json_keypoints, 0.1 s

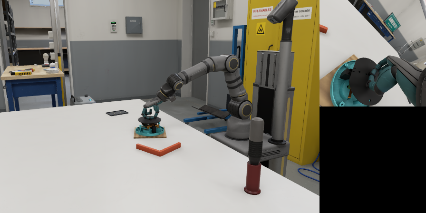R 574 -26 64, 6 -5 -100, 92 -39 8, 0, tips 15 33 90, 16 47 91, 6 38 53. Base. Camera 1073 1204 448, -40 -89 -23, -91 41 -1
{"arm": {"points": [566.4, -19.9, 183.9, 565.0, -22.4, 63.6, 583.3, -30.2, 65.2], "thumb": [14.6, 32.6, 89.8], "index": [15.6, 46.7, 90.9], "middle": [5.6, 38.0, 52.7]}, "base": [0.0, 0.0, 0.000]}

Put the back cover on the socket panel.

{"arm": {"points": [566.9, -17.0, 180.5, 564.8, -21.9, 60.2, 583.3, -29.7, 61.9], "thumb": [15.7, 35.5, 87.8], "index": [16.3, 42.9, 88.9], "middle": [5.6, 37.5, 52.9]}}
